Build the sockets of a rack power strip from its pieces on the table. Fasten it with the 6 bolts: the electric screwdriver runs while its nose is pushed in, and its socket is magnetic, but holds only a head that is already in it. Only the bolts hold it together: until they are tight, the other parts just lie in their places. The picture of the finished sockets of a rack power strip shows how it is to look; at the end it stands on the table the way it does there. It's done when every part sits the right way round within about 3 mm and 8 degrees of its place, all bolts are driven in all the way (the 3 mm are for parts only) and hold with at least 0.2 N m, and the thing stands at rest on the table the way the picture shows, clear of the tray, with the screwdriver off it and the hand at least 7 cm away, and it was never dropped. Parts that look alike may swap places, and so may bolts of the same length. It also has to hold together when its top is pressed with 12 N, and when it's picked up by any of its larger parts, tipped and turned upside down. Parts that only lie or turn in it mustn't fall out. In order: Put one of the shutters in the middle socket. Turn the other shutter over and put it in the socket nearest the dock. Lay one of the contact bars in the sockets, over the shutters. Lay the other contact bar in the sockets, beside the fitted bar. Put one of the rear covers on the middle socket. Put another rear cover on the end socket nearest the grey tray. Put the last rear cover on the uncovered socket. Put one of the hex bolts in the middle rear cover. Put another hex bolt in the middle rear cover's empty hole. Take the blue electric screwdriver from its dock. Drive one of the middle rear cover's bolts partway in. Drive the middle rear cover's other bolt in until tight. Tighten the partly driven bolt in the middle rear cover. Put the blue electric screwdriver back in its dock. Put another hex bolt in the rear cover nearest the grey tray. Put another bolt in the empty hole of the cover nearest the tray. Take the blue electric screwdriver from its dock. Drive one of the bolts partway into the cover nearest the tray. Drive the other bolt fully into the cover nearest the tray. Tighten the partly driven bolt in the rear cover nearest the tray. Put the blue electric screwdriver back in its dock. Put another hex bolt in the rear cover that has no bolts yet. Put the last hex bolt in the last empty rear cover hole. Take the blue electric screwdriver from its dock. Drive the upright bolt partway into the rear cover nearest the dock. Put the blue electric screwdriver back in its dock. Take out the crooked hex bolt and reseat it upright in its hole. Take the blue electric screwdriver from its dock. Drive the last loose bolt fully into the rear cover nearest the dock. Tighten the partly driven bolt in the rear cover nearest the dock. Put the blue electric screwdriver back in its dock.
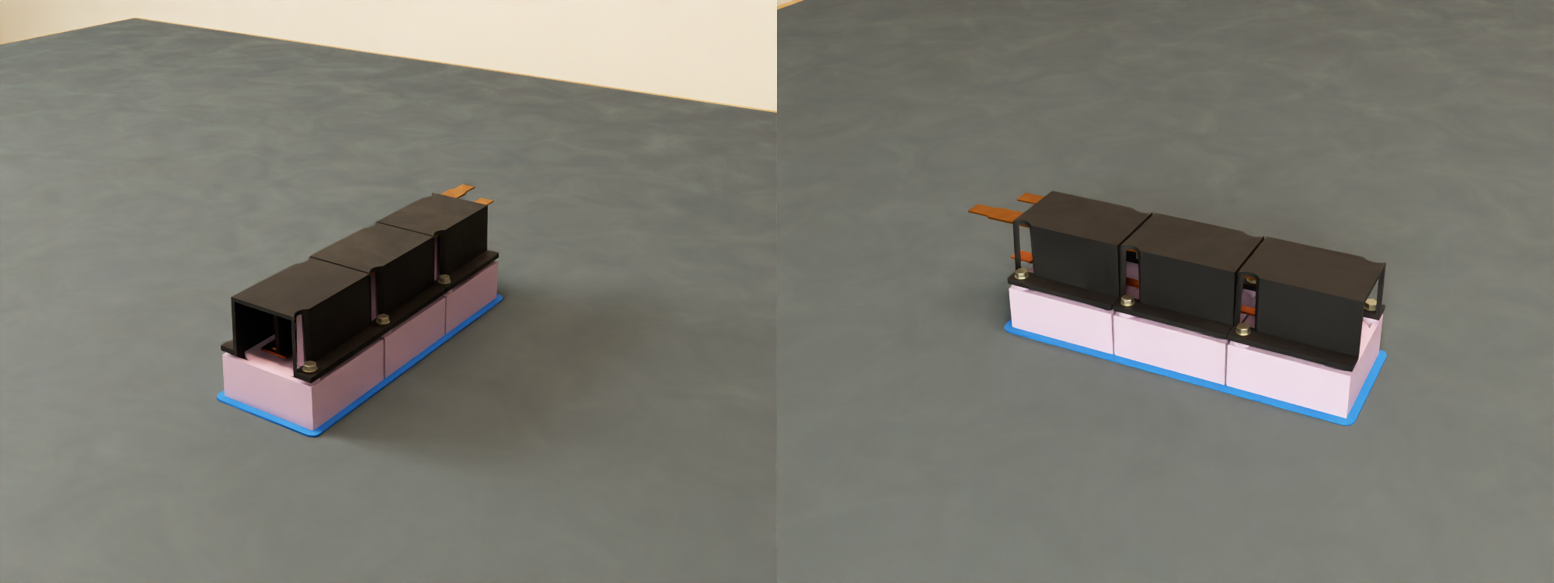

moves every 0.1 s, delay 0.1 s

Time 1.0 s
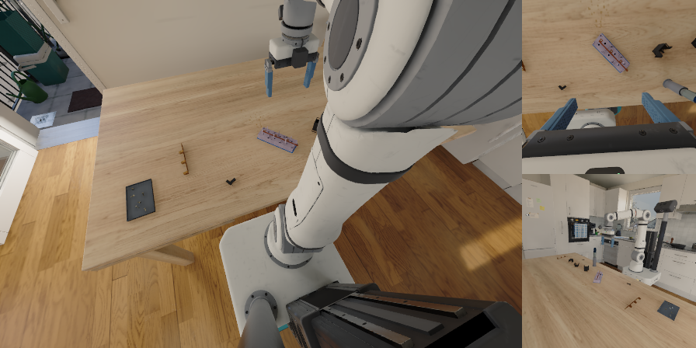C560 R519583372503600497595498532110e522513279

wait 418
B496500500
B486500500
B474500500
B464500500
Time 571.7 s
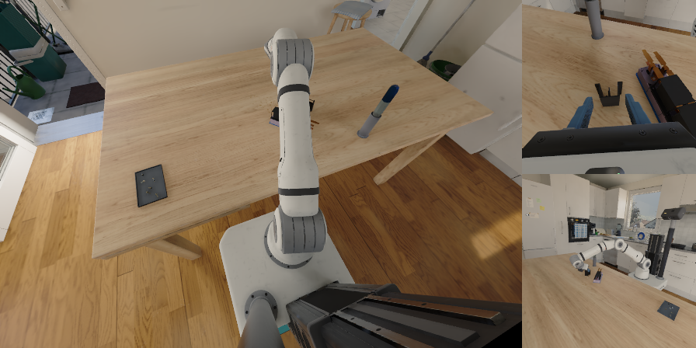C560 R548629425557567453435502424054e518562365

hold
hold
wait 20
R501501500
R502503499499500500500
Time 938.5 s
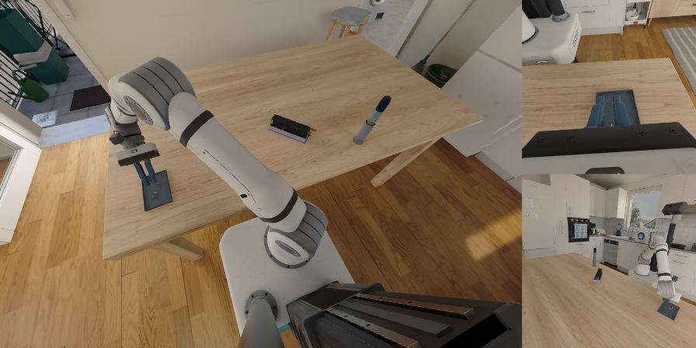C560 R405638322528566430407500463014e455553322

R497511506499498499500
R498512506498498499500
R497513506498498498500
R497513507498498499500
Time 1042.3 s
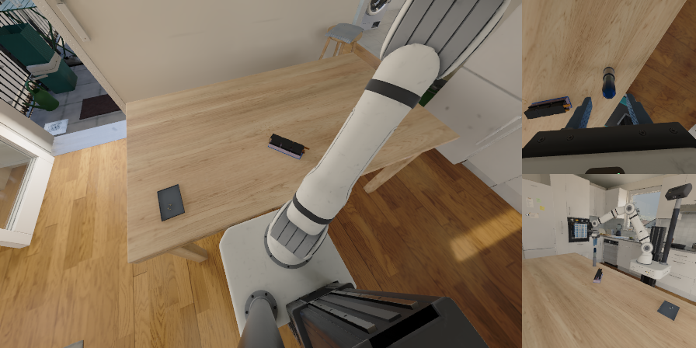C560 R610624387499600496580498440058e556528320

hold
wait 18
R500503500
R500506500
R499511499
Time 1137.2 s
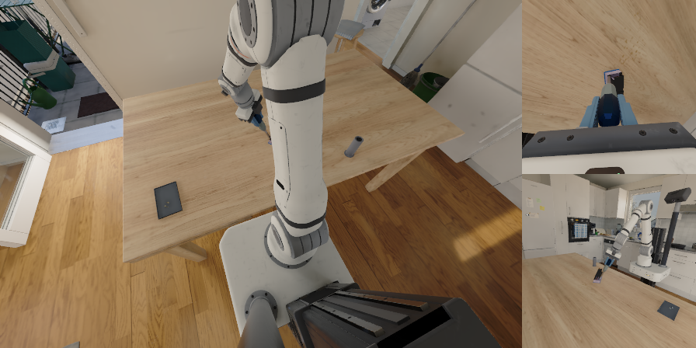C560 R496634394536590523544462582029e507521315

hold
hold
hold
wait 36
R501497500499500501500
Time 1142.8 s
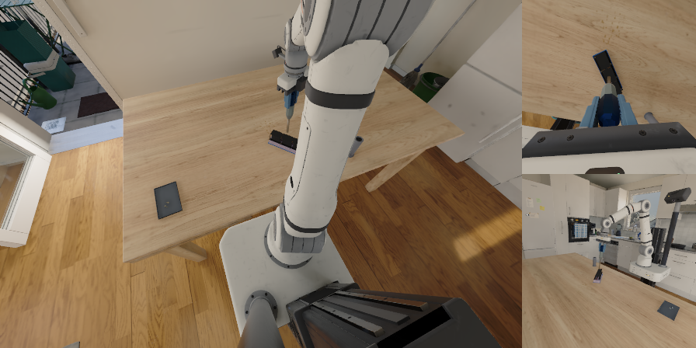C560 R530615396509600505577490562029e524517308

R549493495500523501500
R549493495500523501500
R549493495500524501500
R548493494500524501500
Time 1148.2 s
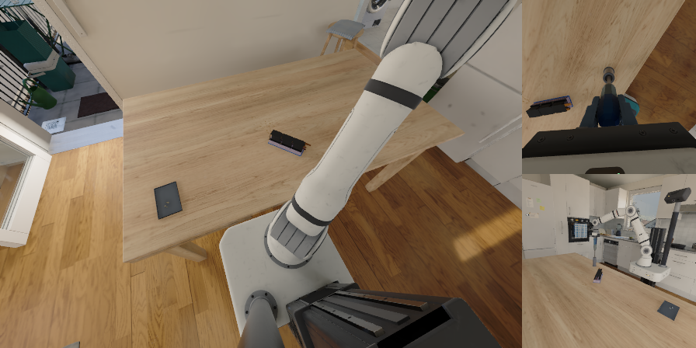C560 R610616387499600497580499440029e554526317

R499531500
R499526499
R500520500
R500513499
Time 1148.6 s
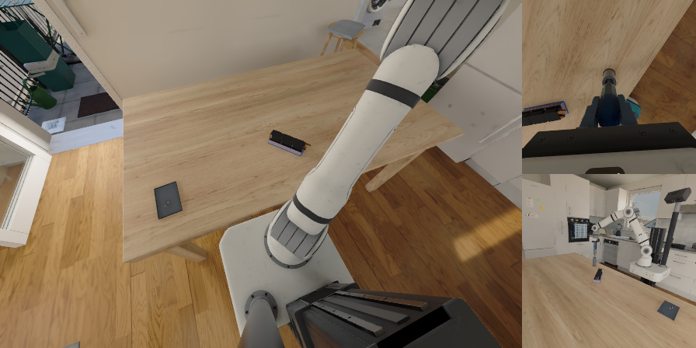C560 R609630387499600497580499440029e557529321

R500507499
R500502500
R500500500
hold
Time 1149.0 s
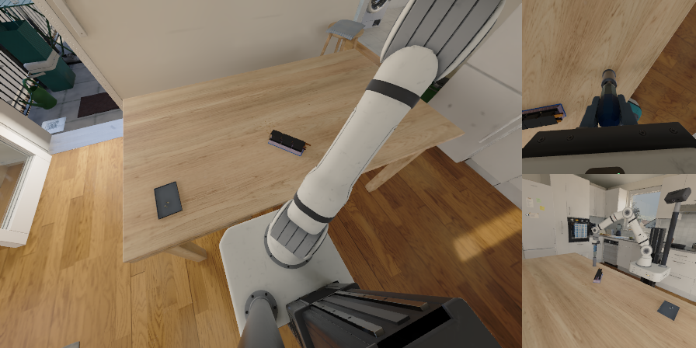C560 R609634387499600497580499440029e558530322

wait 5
R500499500
hold
hold
hold
R500502500
R500508500499500500500
R500511500
R500508500
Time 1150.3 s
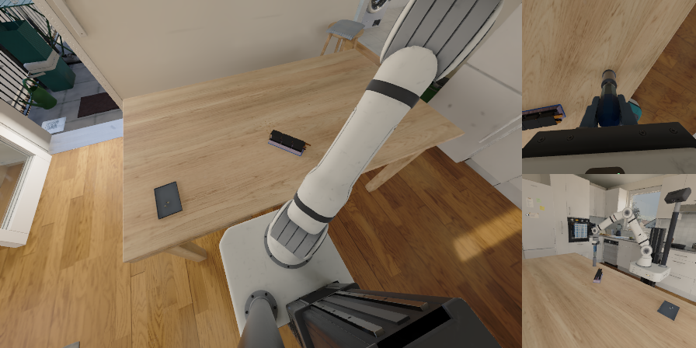C560 R610636387499600497580499440029e559531323

hold
hold
hold
hold
hold
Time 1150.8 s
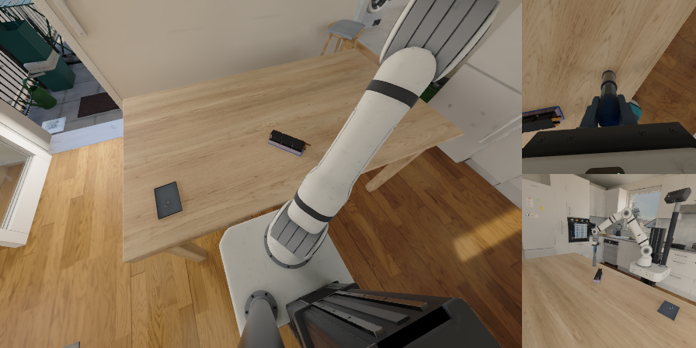C560 R610638387500600497580498440029e559531324

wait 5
R500500499499500500529
hold
hold
hold
hold
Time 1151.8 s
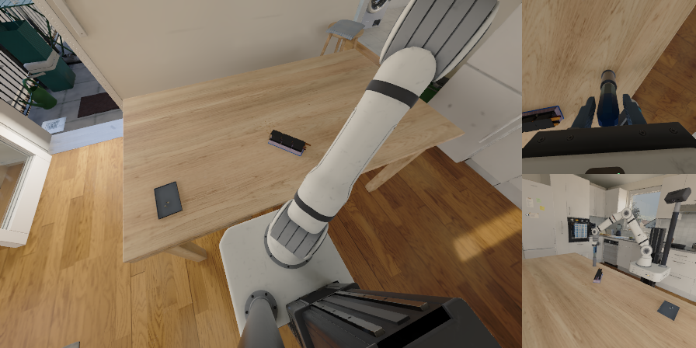C560 R610638387500600496580498440051e559532324

hold
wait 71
R500499500
R500496501
R500491501
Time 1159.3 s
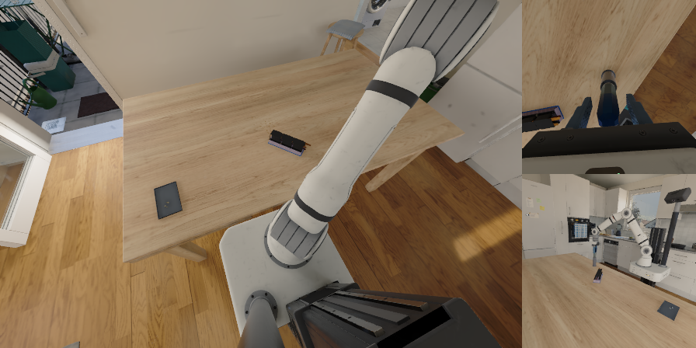C560 R610638387500600496580498440058e559532324

R499483501
R499475500
R500470500
R500467499
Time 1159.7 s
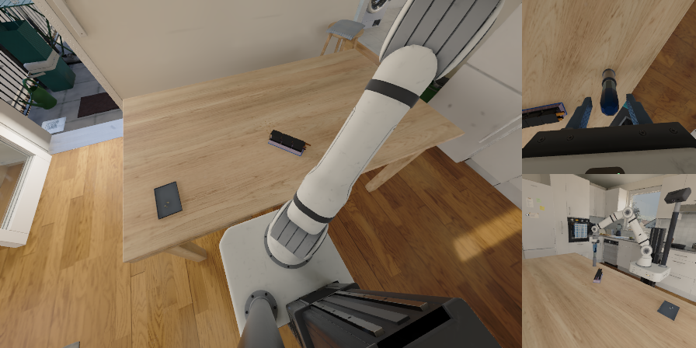C560 R609630387500600496580498440058e557530322

R499467498
R497468498
R491474499501498500500
R484482499501496498460
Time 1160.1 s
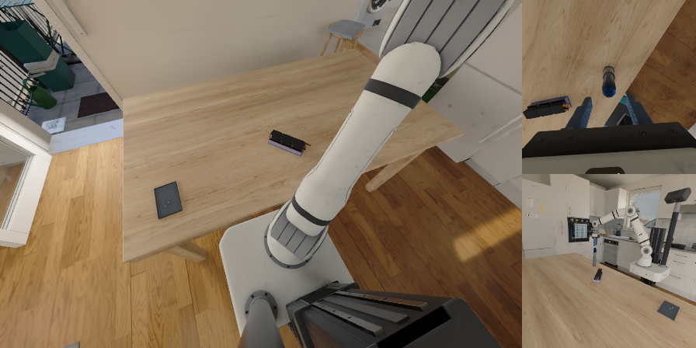C560 R609616386500600496580498441058e554526318

R473494499501494497460
R464504500502492496460
R458511499503490495462
R456514499503489495500
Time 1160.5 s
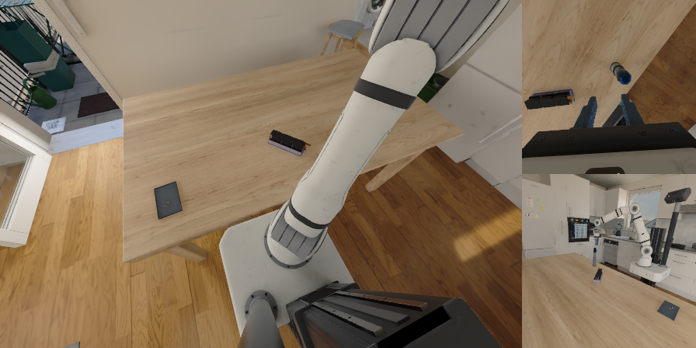C560 R596615386505600499586495449036e546522313

R453514500504488496500
R451513501504488496500
R450512501504488497500
R450513502504487497500
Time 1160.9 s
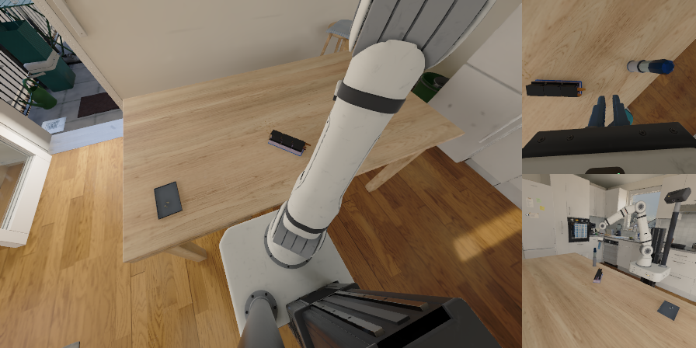C560 R575621386512599506593491464012e536518307

R450513502505486498500
R449512500505486498500
R450510498505486498500
R450510498505485499500
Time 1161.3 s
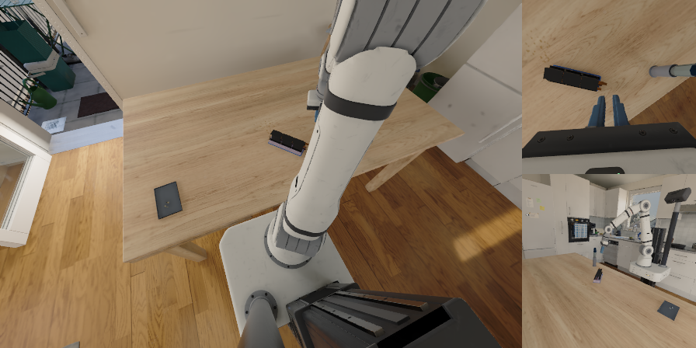C560 R554626387514598515598489483012e529516302

R449510497505485500500
R449511495504485500500
R450511494504485500500
R451511493504485501500
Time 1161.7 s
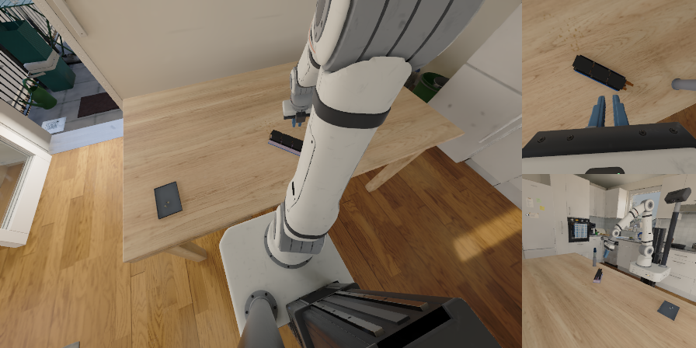C560 R532630385511596524599488504012e524515298

R451509493505486502500
R450508493505486502500
R449508492504486502500e492503495
R448508490503486503500
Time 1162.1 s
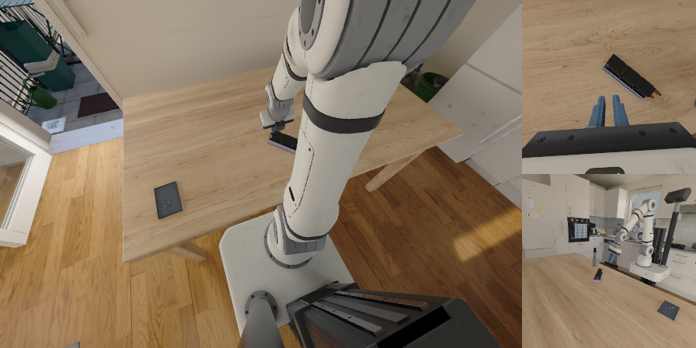C560 R511634382504595532596488524012e520514296

R449508488503486503500
R450509487504486503500
R450510486503486504500
R450510485503486504500
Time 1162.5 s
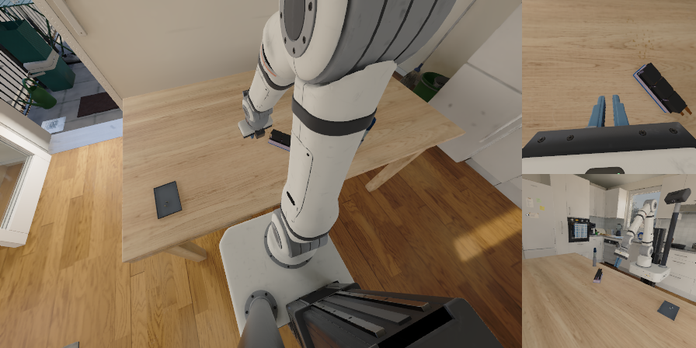C560 R489637376493593537590490542012e517514295

R450509483503486504500
R450510481503486504500
R451510480503486504500
R452511480503487504500
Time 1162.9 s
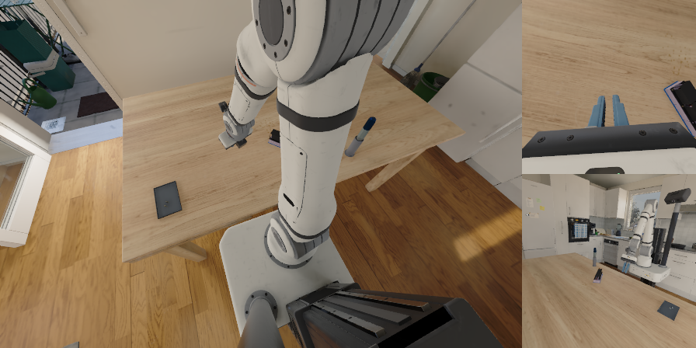C560 R469641369481590538580492560012e512515297

R451511478502487505500
R451511475502487505500
R451511473502487506500
R453511472502487506500
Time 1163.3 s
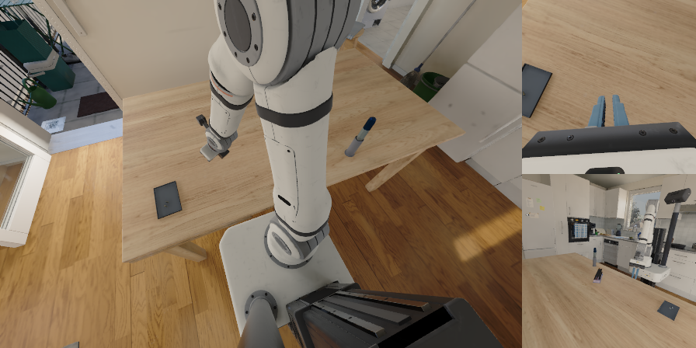C560 R449645360468587537568494573012e504517300

R454511472502488506500
R454511473502488506500
R454511473502488507500
R455512473502488507500
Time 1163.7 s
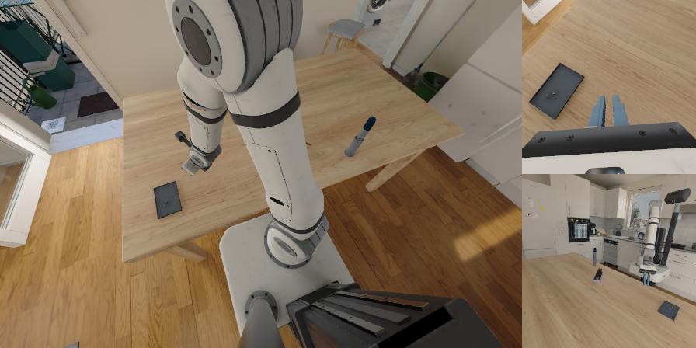C560 R430649348455583533554496584012e494520302

R455512473502488508500
R454513473502488508500
R455513473502489509500
R457512473501489509500
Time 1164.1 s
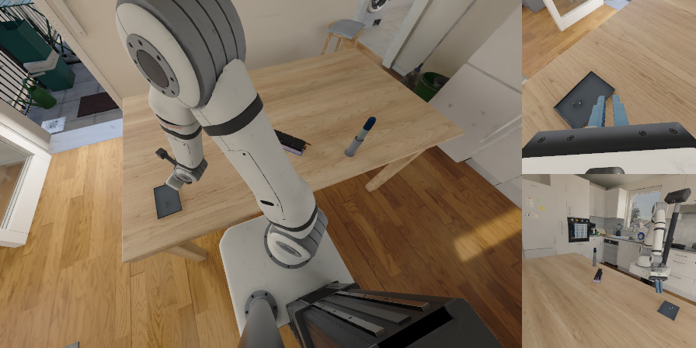C560 R411654336441576526539499592012e480525303

R461511475501489509500
R464511478501491509500
R472509483501493507500
R481505490500496505500
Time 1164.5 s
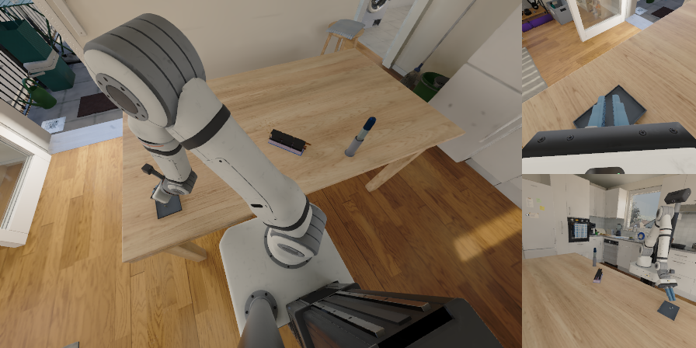C560 R395659325429568518526501597012e467533303

R491502496500498503500
hold
hold
hold
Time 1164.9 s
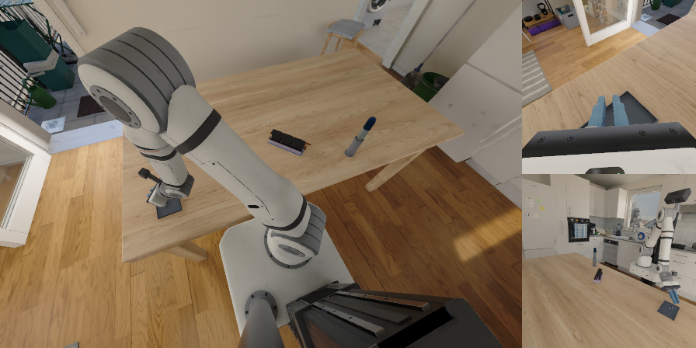C560 R392660323426565516523501597012e463536303

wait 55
R501502500
R503504500500500501500
R506507499
R507510499501500502500
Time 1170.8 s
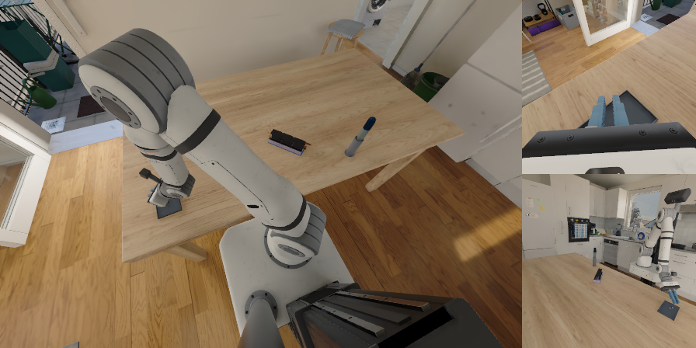C560 R393661324426565516523502597012e462537304

R507511498501501503500
R507512498500501503500
R508512498500500502500
R508512498501500502500
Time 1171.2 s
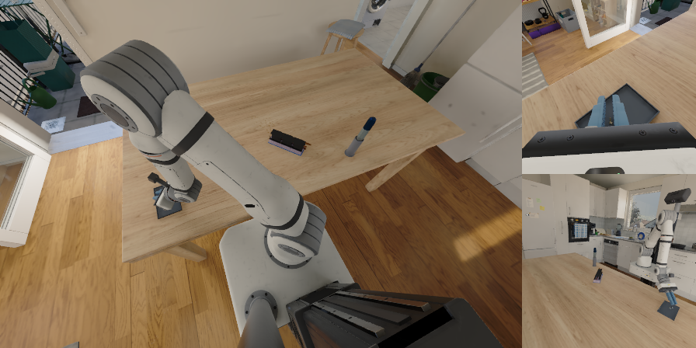C560 R396666323424562517524502597012e458541306

R508512498501501503500
R508512497501501503500
R507510498
R505508498500500502500
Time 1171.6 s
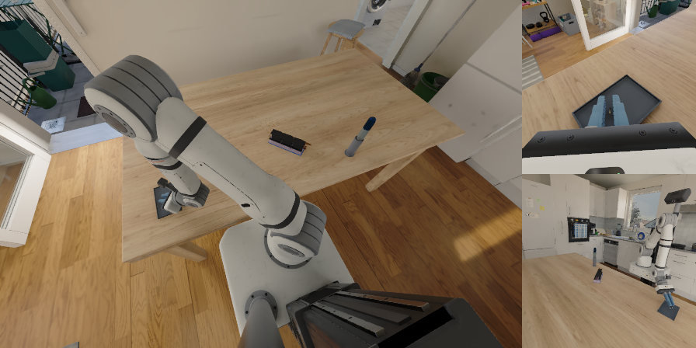C560 R399671322422559519524501597012e453546308

R504506499
R502504499
hold
hold
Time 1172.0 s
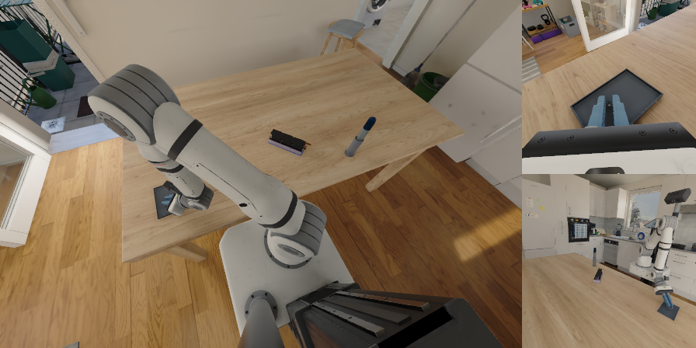C560 R401673321421558519524502597012e451550310

hold
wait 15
R500501501
R500503501
R500504501
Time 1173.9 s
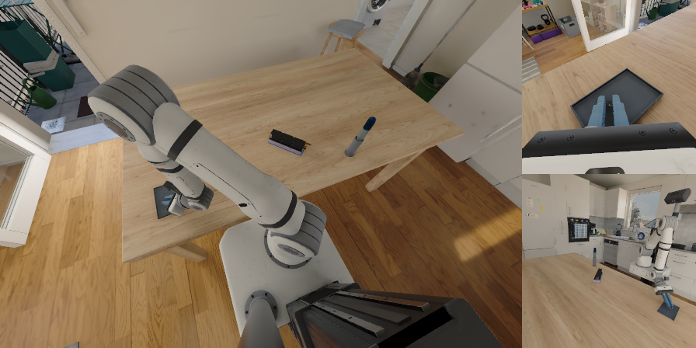C560 R401674321421558519524502597012e451550310

hold
hold
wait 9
R500500500500500500496
hold
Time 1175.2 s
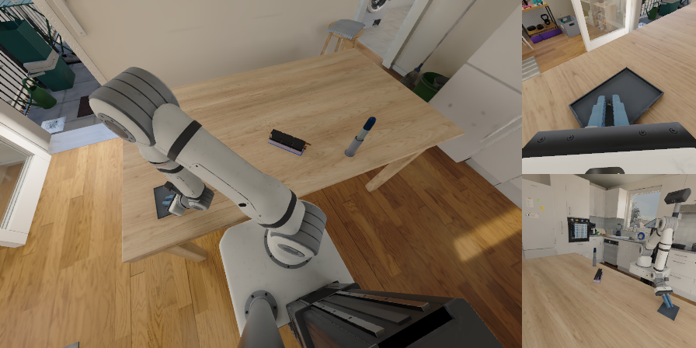C560 R401675321421558519524502597012e450551310

hold
R500500500500500500497
hold
hold
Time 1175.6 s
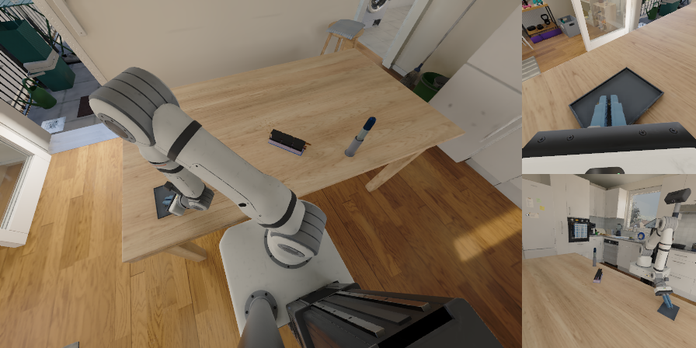C560 R401675321421558519524502597006e450551310

R500500500500500500504
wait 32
R500498500
R500495501
R501489503
R502485506500502499500
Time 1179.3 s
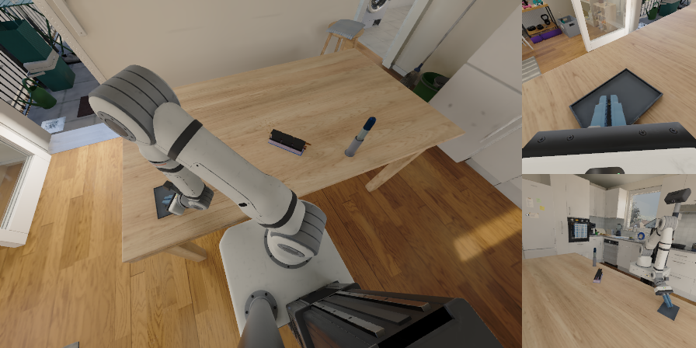C560 R401673322421558519524502597006e451550310

R506482514499505497500
R510480523499507495500
R516481533499510494500
R522484540498513492500
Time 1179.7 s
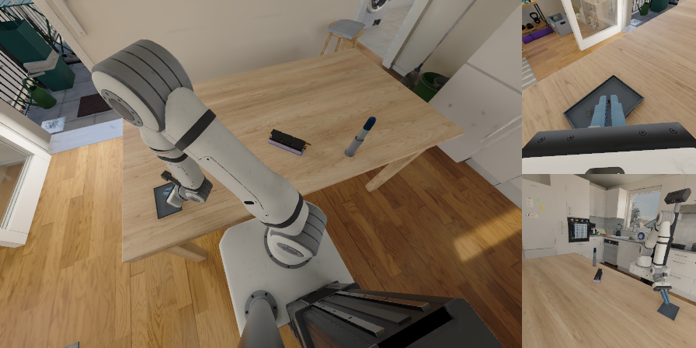C560 R404666329425562524532502595006e459542310

R527487543496515491500
R531489543496515491500
R534490542496515492500
R535491541495515492500
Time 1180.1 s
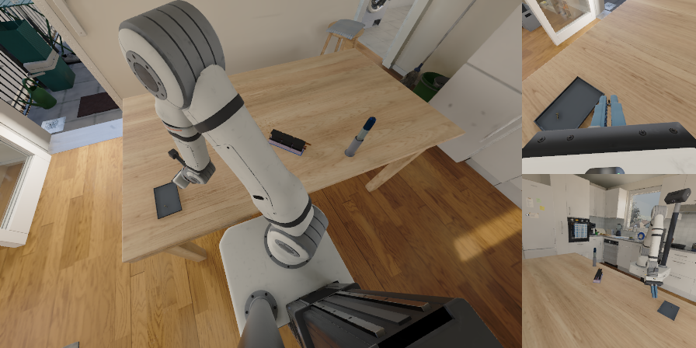C560 R415660347440572534551501586006e472533312

R537491540495515493500
R538492539495515493500
R540494537495514493500
R541495535494514493500
